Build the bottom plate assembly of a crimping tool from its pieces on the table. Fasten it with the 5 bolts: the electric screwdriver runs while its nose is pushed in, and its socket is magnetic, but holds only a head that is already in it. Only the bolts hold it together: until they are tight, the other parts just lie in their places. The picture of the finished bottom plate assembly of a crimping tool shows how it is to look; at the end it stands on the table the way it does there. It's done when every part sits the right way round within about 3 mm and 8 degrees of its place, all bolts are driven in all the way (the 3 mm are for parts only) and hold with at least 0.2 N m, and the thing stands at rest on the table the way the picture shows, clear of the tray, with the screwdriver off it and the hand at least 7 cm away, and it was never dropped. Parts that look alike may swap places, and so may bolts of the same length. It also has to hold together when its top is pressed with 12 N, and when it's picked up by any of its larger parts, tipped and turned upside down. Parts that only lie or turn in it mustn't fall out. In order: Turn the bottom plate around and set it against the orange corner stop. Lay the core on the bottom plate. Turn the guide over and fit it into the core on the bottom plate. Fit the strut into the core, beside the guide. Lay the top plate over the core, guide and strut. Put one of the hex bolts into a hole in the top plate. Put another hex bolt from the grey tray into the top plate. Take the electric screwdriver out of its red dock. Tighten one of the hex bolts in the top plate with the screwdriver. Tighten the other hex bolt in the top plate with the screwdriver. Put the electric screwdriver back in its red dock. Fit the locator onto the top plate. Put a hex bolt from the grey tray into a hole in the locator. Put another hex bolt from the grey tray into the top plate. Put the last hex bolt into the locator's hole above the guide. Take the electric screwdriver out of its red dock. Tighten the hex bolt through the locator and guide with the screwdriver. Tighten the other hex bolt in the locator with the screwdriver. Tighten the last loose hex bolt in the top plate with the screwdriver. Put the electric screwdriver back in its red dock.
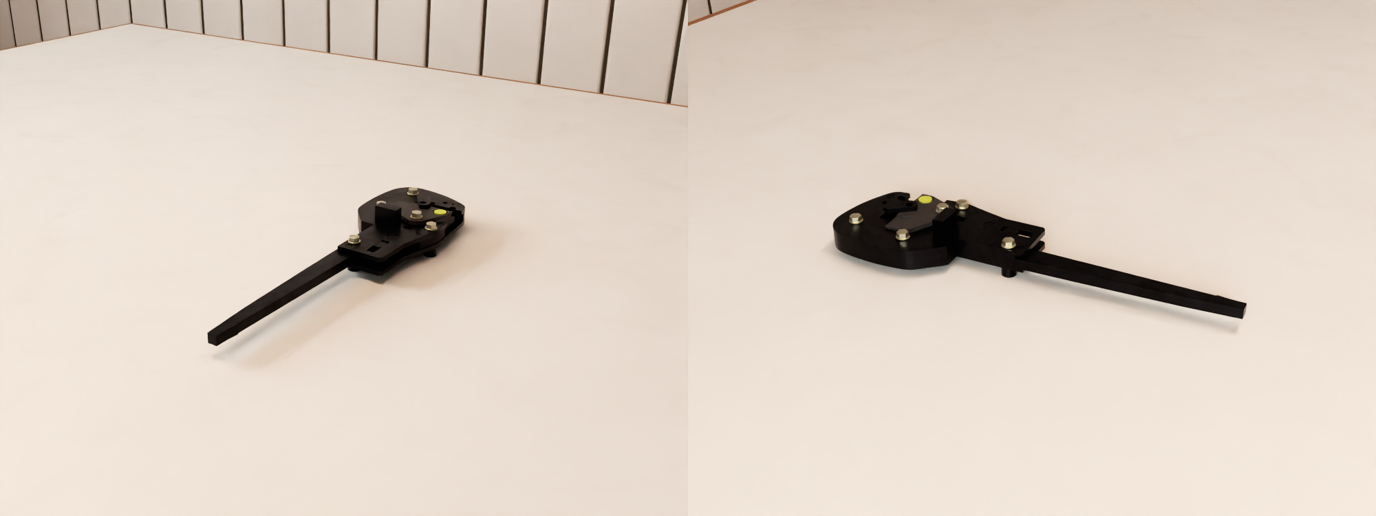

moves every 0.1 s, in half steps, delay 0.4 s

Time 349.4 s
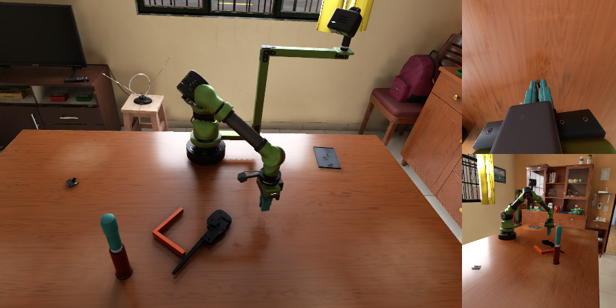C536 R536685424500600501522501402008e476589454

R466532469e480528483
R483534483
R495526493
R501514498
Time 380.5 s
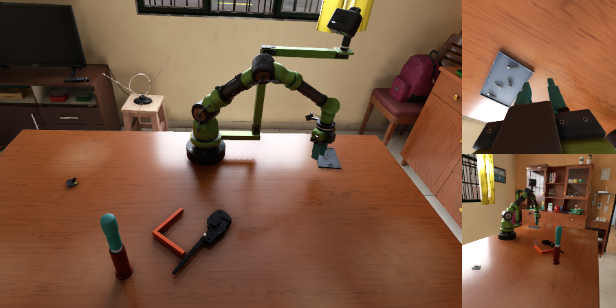C536 R602679496501600496424499435035e533587486

R510524506e514526493
R503514500500500500500
hold
R501500498
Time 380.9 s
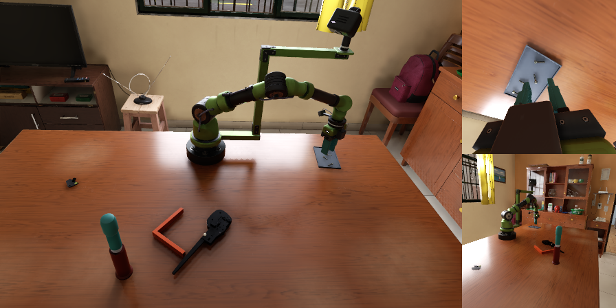C536 R615683508499600499420499441035e545601486

hold
hold
hold
hold
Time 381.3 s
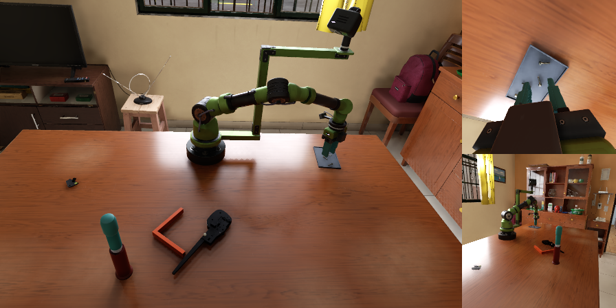C536 R615685508499600499419499441035e545603485

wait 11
R497502503500500500492
R492508509e499506492
R487516515500500500481e500512484
R483524520e500516482
R485526521501500498480
R491524514e503514490
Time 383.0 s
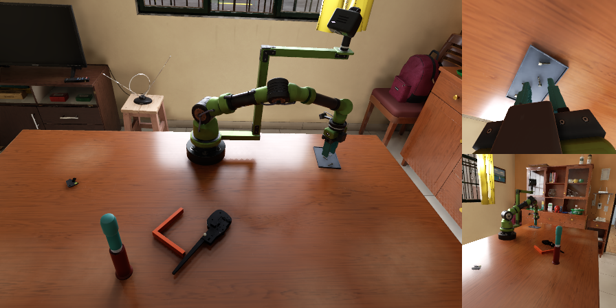C536 R615685508499600499420499441035e545603485

R498518506
hold
hold
hold
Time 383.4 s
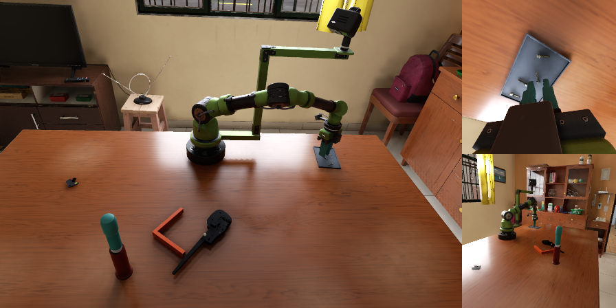C536 R612690512500600500419500441015e546606482

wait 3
R500502500
R500504500
R498506499
R500506500
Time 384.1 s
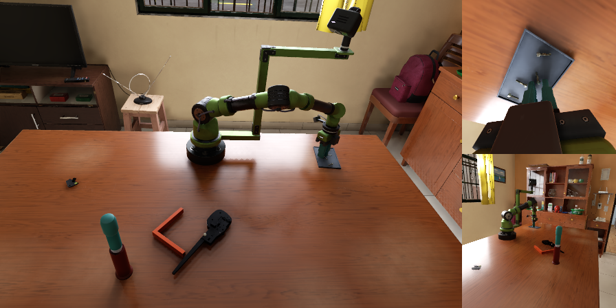C536 R612692513500600500420500441015e546608481

R500504500
hold
R500500500
hold
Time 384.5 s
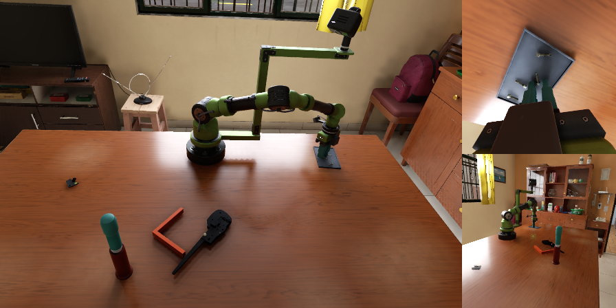C536 R612693512500600500419500441015e546608481

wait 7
R500498500
R500498500500500500485
hold
hold
hold
hold
hold
hold
